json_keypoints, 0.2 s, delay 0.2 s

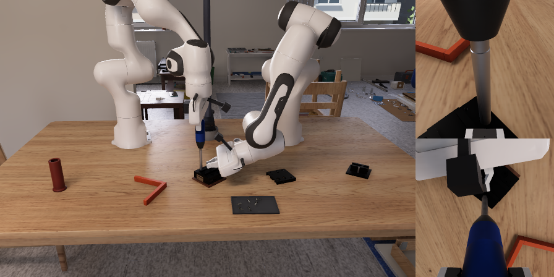R 410 -42 217, -3 2 -100, 98 -18 -3, 35. L 405 -8 56, 0 -95 -32, -100 0 -1, 0. Camera 1541 -49 631, -92 3 -38, 3 100 0
{"right": {"points": [414.0, -44.2, 336.6, 383.4, -37.0, 217.6, 437.0, -46.7, 215.8]}, "left": {"points": [404.8, 106.0, 94.7, 394.9, -7.6, 56.0, 414.9, -7.6, 56.1]}}

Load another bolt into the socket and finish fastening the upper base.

{"right": {"points": [412.7, -46.2, 346.8, 399.2, -41.6, 227.2, 418.8, -45.1, 226.5]}, "left": {"points": [404.5, 106.2, 92.5, 394.5, -7.2, 53.1, 414.5, -7.2, 53.2]}}
